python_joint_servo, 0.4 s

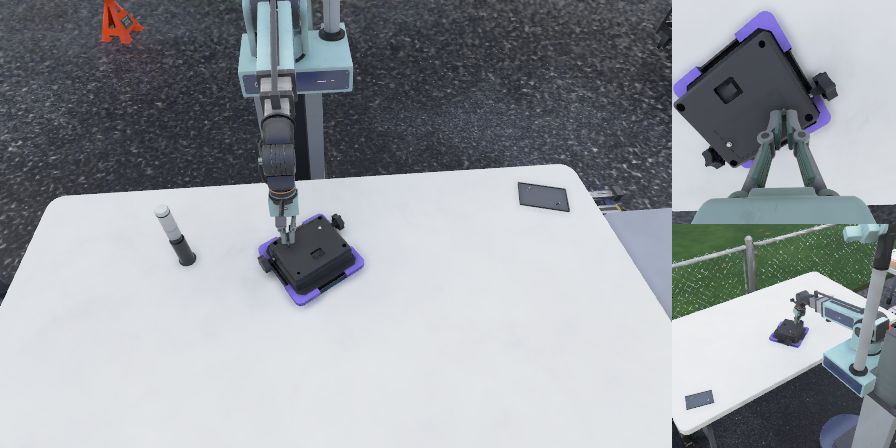R joints 0 80 41 41 0 -66 0, 642 -3 104, 25 -1 -97, -1 -100 1, 6. Torso joints 685. Base. Camera 1258 71 949, -61 5 -79, 9 100 0
arm.servo_j([0.001, 1.404, 0.041, 0.041, -0.008, -1.152, 0.008])
arm.gripper.move(0.006)
torso.move(0.685)
base.move(0.000, 0.000, 0.000)

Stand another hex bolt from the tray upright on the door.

arm.servo_j([0.001, 1.402, 0.042, 0.042, -0.016, -1.154, 0.006])
arm.gripper.move(0.007)
